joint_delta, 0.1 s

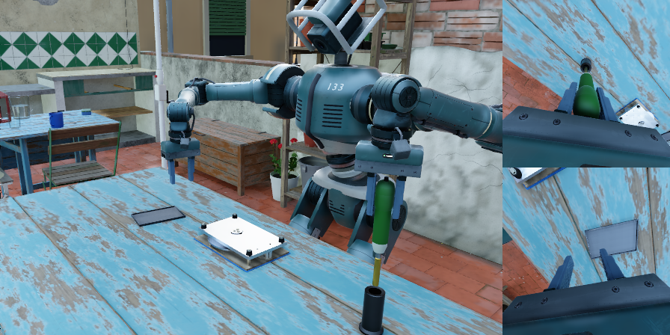R joints 83 63 -89 112 -95 87 -31, 420 -282 123, 0 0 -100, 98 -17 0, 50. L joints 92 73 -75 92 -89 106 -131, 439 444 257, 1 1 -100, 49 -87 0, 34. Torso joints 355. Base. Camera 1112 856 567, -62 -72 -30, -76 65 1

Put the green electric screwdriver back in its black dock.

L487507497508498484500466
